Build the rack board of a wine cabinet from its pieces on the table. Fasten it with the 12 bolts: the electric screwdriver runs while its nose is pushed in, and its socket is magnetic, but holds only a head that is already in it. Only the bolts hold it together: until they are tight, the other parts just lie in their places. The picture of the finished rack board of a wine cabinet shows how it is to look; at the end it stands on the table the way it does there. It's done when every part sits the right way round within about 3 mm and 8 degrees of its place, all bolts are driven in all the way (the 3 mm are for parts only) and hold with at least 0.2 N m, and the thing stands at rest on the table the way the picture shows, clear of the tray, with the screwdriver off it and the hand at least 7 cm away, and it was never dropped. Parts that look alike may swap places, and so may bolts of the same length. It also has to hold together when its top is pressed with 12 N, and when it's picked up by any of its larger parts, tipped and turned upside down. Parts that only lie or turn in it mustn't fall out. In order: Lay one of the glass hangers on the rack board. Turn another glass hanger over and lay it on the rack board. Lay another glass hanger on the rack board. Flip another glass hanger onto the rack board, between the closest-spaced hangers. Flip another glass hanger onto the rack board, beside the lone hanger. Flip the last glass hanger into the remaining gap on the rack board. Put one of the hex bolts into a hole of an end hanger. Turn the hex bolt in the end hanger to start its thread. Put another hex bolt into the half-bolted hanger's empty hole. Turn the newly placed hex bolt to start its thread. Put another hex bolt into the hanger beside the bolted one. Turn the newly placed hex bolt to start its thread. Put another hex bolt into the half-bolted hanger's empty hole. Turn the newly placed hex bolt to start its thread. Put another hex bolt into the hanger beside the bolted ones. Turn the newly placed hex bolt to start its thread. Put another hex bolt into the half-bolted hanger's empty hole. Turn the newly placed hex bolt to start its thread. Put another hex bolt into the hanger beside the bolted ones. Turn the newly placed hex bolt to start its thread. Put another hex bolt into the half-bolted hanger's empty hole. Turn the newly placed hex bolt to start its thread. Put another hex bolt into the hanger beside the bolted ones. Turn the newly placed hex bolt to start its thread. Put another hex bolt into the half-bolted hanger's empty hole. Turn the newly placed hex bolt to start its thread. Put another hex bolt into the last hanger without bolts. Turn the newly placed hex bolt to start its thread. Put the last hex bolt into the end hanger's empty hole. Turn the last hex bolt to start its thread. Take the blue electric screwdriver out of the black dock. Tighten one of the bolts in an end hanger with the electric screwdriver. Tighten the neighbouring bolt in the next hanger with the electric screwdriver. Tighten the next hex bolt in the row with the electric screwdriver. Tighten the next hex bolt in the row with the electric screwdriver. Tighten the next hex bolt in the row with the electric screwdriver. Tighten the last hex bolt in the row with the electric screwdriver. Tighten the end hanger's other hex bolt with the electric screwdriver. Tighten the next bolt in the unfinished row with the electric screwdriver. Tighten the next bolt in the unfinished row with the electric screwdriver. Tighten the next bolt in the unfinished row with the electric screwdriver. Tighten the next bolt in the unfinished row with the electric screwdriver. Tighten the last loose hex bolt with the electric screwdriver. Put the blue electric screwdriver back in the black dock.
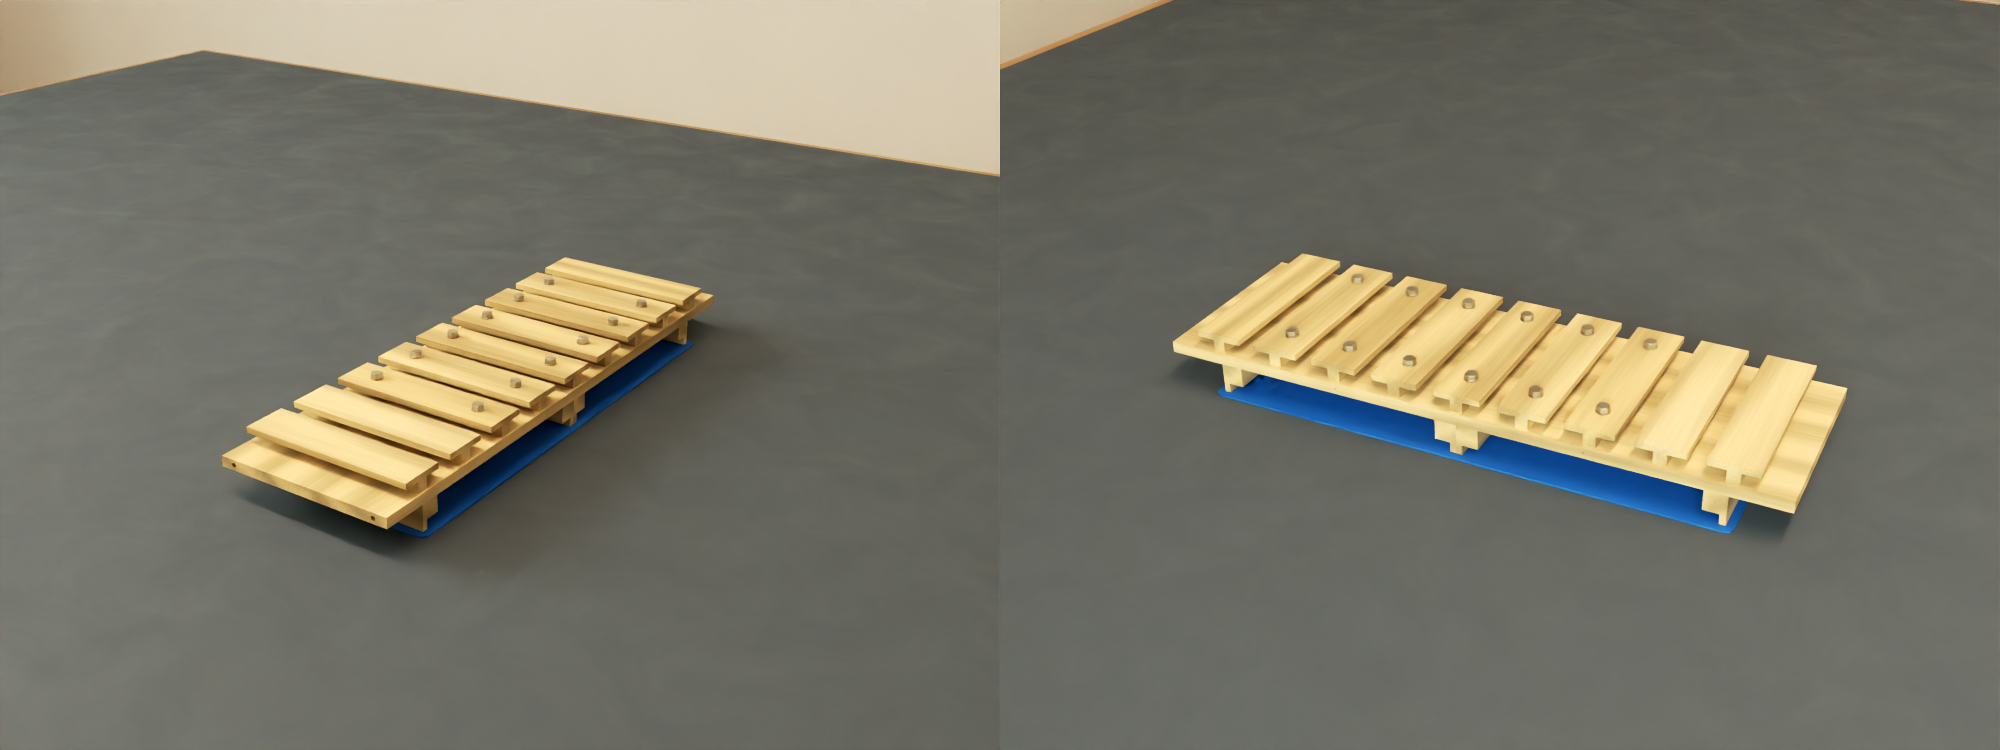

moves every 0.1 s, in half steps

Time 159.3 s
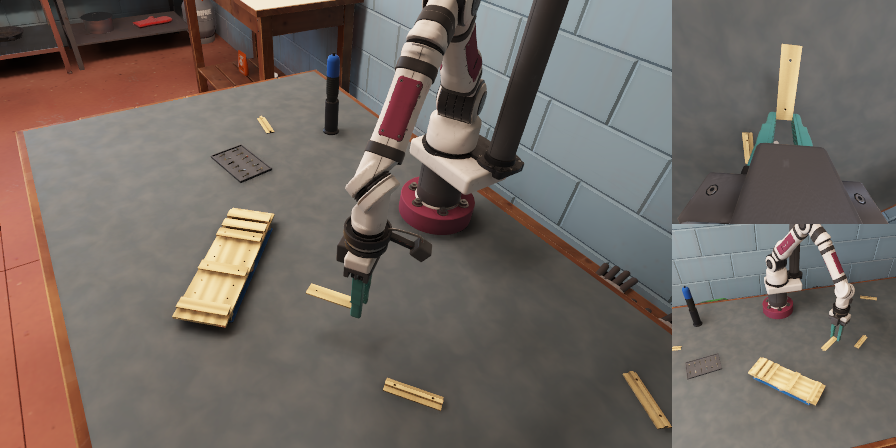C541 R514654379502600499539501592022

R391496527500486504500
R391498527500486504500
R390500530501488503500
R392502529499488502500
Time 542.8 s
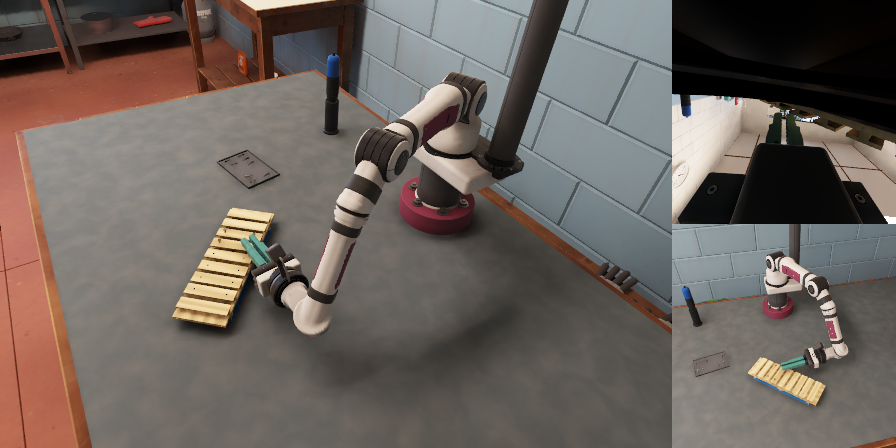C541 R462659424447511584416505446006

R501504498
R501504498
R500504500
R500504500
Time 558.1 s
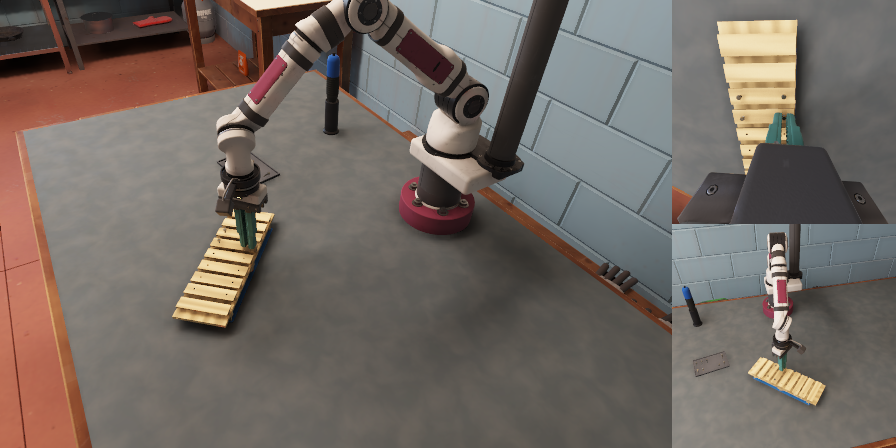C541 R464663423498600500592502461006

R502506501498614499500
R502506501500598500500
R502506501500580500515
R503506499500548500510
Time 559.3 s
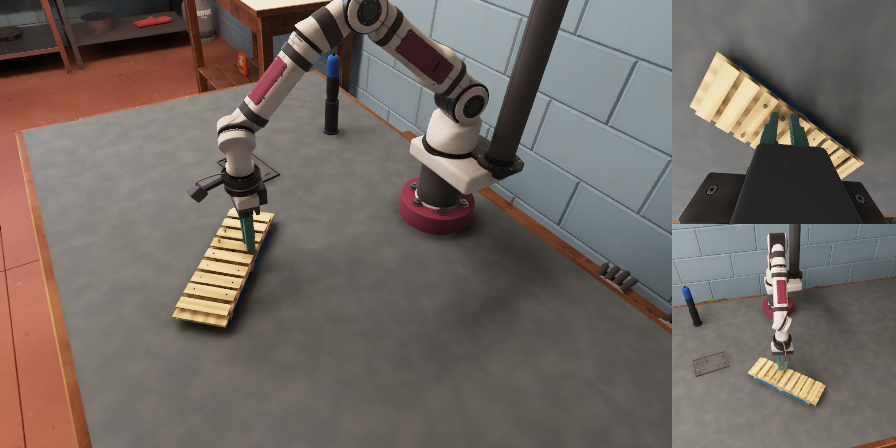C541 R464663422498600501537501407016

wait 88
R500496500
R500486500
R497478503500496500500
R491472513500486500500
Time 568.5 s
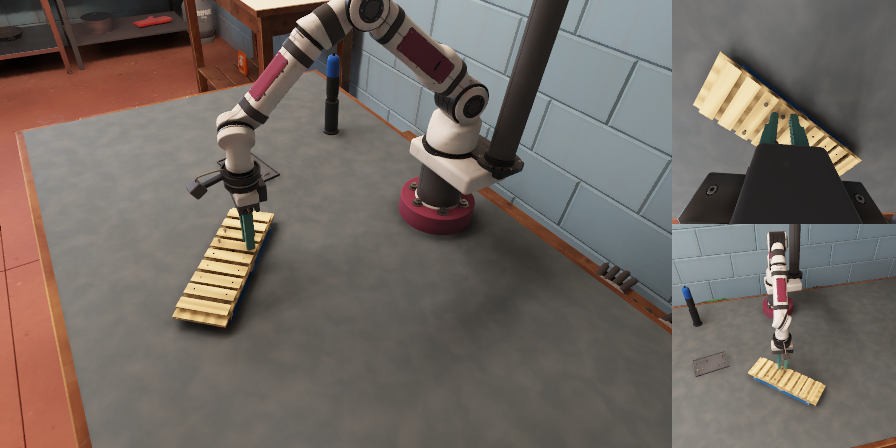C541 R464661422498600501538501408016

R482474530500468500500
R474480546500446500500
R465486564500424500494
R461490579500406500500
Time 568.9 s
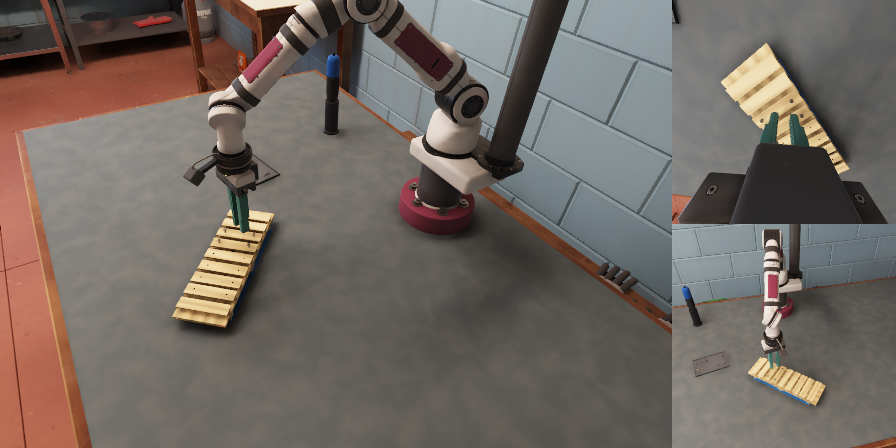C541 R459656431498600500568501427016

R460494592500396500500
R465496598502392501500
R467496603502390501500
R472496607502390501500
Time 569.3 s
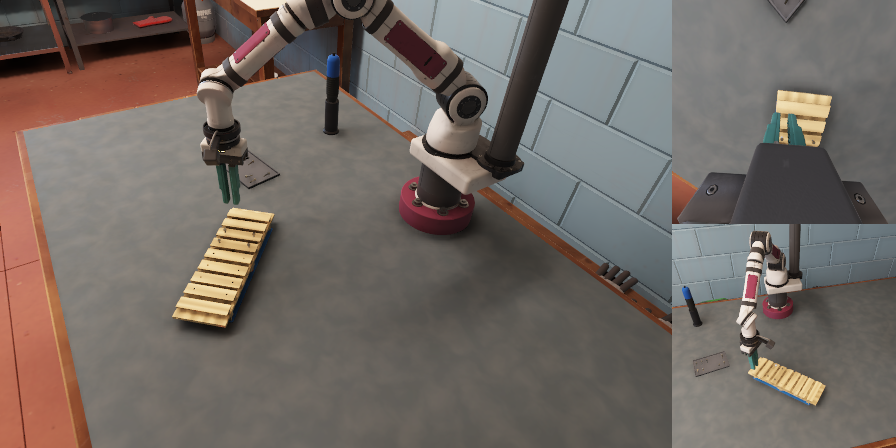C541 R451655451499600498600501493010

R477496611502388501500
R481496611502390501500
R487498611502390501500
R494500609502392501500
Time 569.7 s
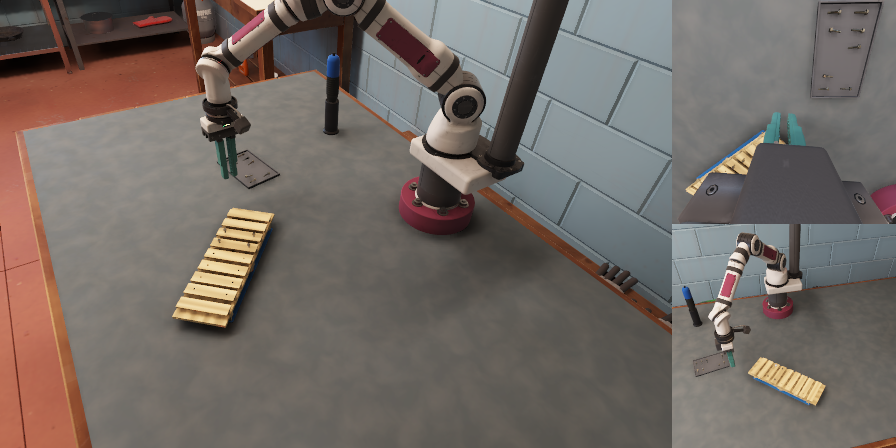C541 R447654474500600498576501565010

R501502610502390501500
R507508610502392501500
R512512608502392501500
R514516604502396501500
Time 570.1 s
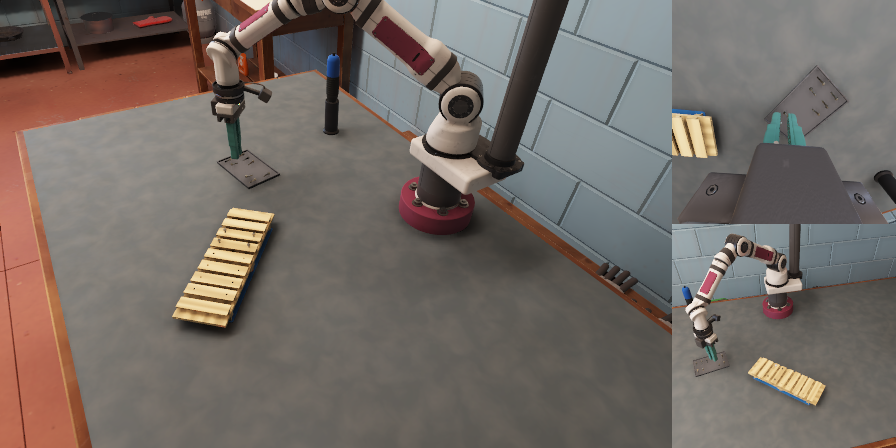C541 R448656496501600498510502600010

R515520594504404501500
R517526579504420501500
R514532559502438501500
R508534535502460501500
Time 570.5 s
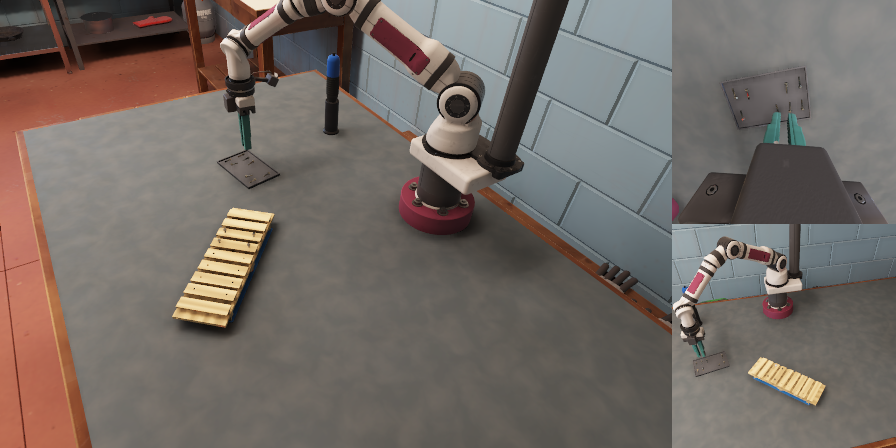C541 R451661512502600499453502588010

R504532519502478501500
R502528507503490499500
R501520503
R500512500
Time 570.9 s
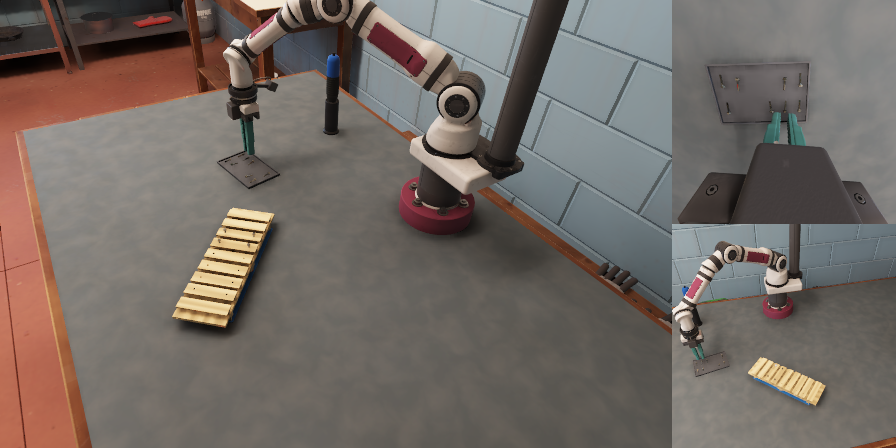C541 R451666515502600500444501583010

R500504500
hold
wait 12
R500502500
R500506500
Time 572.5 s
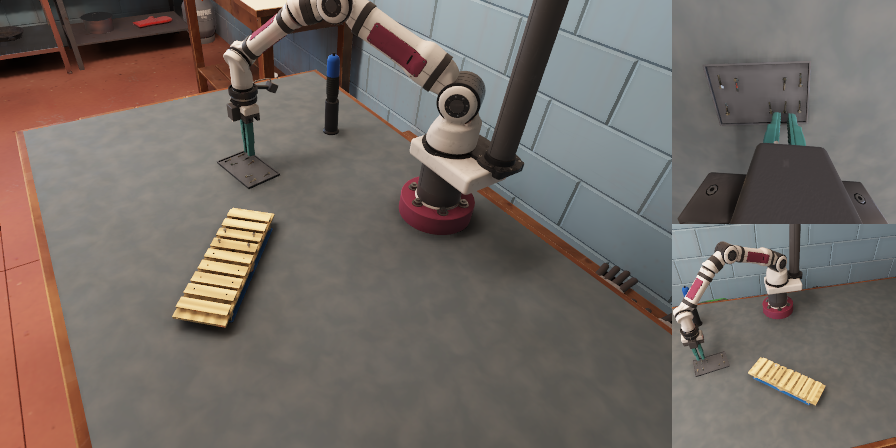C541 R451667515502600500445501583010

R498512499500498500500
R498516499
R498516499
R500512500
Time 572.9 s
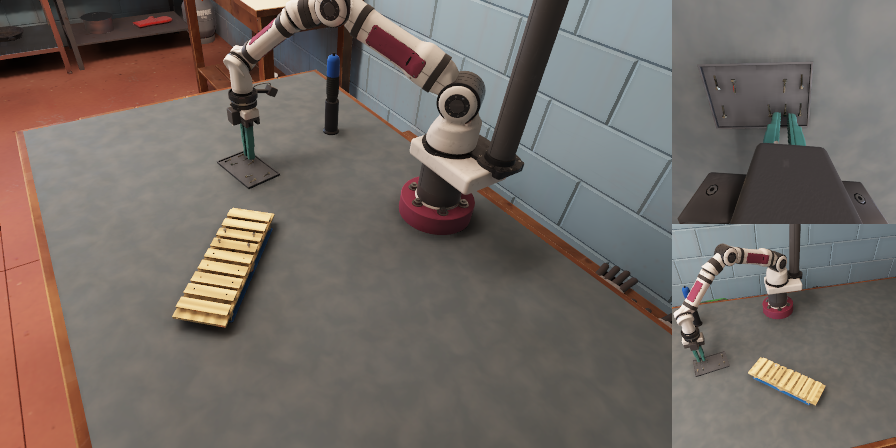C541 R451670515502600500444501583010

R501508498
R500506500
R500504500
R500502500
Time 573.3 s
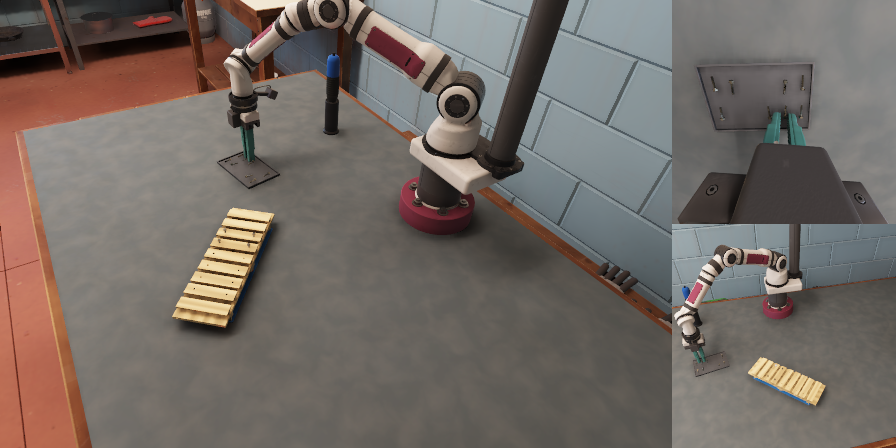C541 R451671515502600500444501583010

R500502500500500500490
hold
hold
hold
